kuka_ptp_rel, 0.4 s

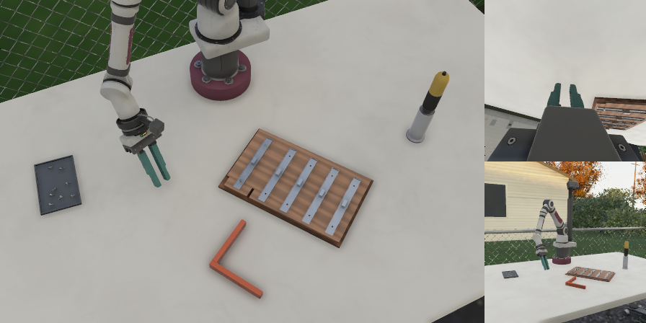R joints 62 37 120 57 37 24, 280 -272 52, 49 11 -87, -38 92 -9, 17. Camera 942 -368 1071, -51 23 -83, 42 91 0

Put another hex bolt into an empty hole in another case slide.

PTP_REL {A1 8.08, A2 4.16, A3 -1.08, A4 30.09, A5 -1.35, A6 -8.06}
